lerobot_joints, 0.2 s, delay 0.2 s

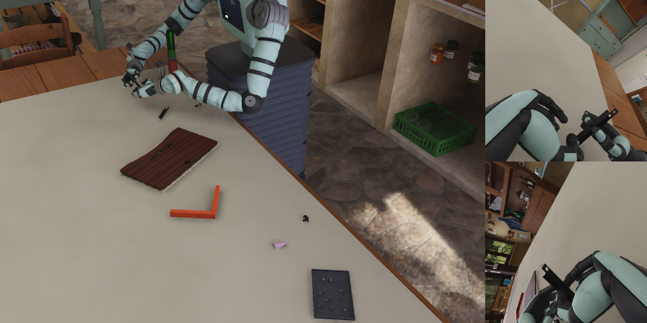R joints 31 38 -36 92 121 -30 57, 517 -50 86, -6 98 18, 82 15 -54, 0, tips 15 30 91, 16 45 92, 5 38 53. L joints 31 26 -35 102 54 -45 109, 508 -23 76, 1 -98 -18, -87 -10 48, 10, tips 14 -23 90, 14 -56 92, 5 -36 62. Torso joints 207. Base. Camera 993 1711 1003, -39 -71 -59, -88 48 0
{"right_j1.pos": 30.7, "right_j2.pos": 37.6, "right_j3.pos": -35.8, "right_j4.pos": 91.9, "right_j5.pos": 120.5, "right_j6.pos": -30.1, "right_j7.pos": 57.2, "right_grip.pos": 0, "right_thumb_x.pos": 15.2, "right_thumb_y.pos": 30.3, "right_thumb_z.pos": 90.6, "right_index_x.pos": 16.0, "right_index_y.pos": 45.1, "right_index_z.pos": 91.6, "right_middle_x.pos": 5.4, "right_middle_y.pos": 37.6, "right_middle_z.pos": 52.7, "left_j1.pos": 31.2, "left_j2.pos": 25.7, "left_j3.pos": -35.2, "left_j4.pos": 102.1, "left_j5.pos": 54.5, "left_j6.pos": -44.7, "left_j7.pos": 109.0, "left_grip.pos": 13, "left_thumb_x.pos": 14.2, "left_thumb_y.pos": -22.9, "left_thumb_z.pos": 90.4, "left_index_x.pos": 14.5, "left_index_y.pos": -55.5, "left_index_z.pos": 91.8, "left_middle_x.pos": 5.5, "left_middle_y.pos": -36.1, "left_middle_z.pos": 61.8, "t1.pos": 206.6, "forward.pos": 0.0, "left.pos": 0.0, "turn_left.pos": 0.0}

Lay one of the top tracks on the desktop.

{"right_j1.pos": 30.7, "right_j2.pos": 37.6, "right_j3.pos": -35.8, "right_j4.pos": 91.9, "right_j5.pos": 120.6, "right_j6.pos": -30.1, "right_j7.pos": 57.1, "right_grip.pos": 0, "right_thumb_x.pos": 16.1, "right_thumb_y.pos": 35.3, "right_thumb_z.pos": 88.0, "right_index_x.pos": 16.1, "right_index_y.pos": 41.8, "right_index_z.pos": 90.1, "right_middle_x.pos": 5.4, "right_middle_y.pos": 37.7, "right_middle_z.pos": 52.6, "left_j1.pos": 34.0, "left_j2.pos": 26.1, "left_j3.pos": -37.3, "left_j4.pos": 99.7, "left_j5.pos": 57.8, "left_j6.pos": -43.9, "left_j7.pos": 105.8, "left_grip.pos": 13, "left_thumb_x.pos": 14.8, "left_thumb_y.pos": -22.7, "left_thumb_z.pos": 89.8, "left_index_x.pos": 14.9, "left_index_y.pos": -55.6, "left_index_z.pos": 91.5, "left_middle_x.pos": 5.5, "left_middle_y.pos": -36.3, "left_middle_z.pos": 61.7, "t1.pos": 206.6, "forward.pos": 0.0, "left.pos": -0.1, "turn_left.pos": 0.0}
